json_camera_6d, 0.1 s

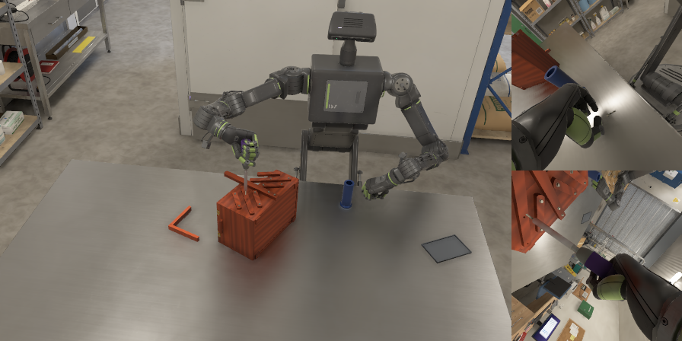R -11 -22 1610, 33 75 -57, 90 -7 43, 0, tips 35 62 103, 20 35 71, 5 35 70, -9 31 65, -21 38 54. L 468 111 2047, 1 73 68, 98 14 -17, 2, tips 17 -35 107, 19 -59 108, 7 -44 74, -10 -41 66, -21 -39 59. Base. Camera 2090, 1 -80 -60
{"right": {"position": [-0.011, -0.022, 1.610], "rotation": [-0.284, 0.655, 0.701, 0.902, -0.066, 0.427], "gripper": 0.000, "thumb": [0.035, 0.062, 0.103], "index": [0.020, 0.035, 0.071], "middle": [0.005, 0.035, 0.070], "ring": [-0.009, 0.031, 0.065], "little": [-0.021, 0.038, 0.054]}, "left": {"position": [0.468, 0.111, 2.047], "rotation": [0.219, -0.666, 0.713, 0.976, 0.139, -0.170], "gripper": 0.002, "thumb": [0.017, -0.035, 0.107], "index": [0.019, -0.059, 0.108], "middle": [0.007, -0.044, 0.074], "ring": [-0.010, -0.041, 0.066], "little": [-0.021, -0.039, 0.059]}, "base": [0.000, 0.000, 0.000]}

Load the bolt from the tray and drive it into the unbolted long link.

{"right": {"position": [-0.010, -0.022, 1.610], "rotation": [-0.285, 0.651, 0.703, 0.902, -0.067, 0.427], "gripper": 0.000, "thumb": [0.034, 0.064, 0.103], "index": [0.021, 0.046, 0.055], "middle": [0.005, 0.043, 0.058], "ring": [-0.011, 0.042, 0.050], "little": [-0.020, 0.038, 0.054]}, "left": {"position": [0.468, 0.111, 2.047], "rotation": [0.219, -0.666, 0.713, 0.976, 0.138, -0.170], "gripper": 0.002, "thumb": [0.017, -0.035, 0.107], "index": [0.019, -0.058, 0.108], "middle": [0.007, -0.044, 0.074], "ring": [-0.010, -0.041, 0.066], "little": [-0.021, -0.039, 0.059]}, "base": [0.000, 0.000, 0.000]}
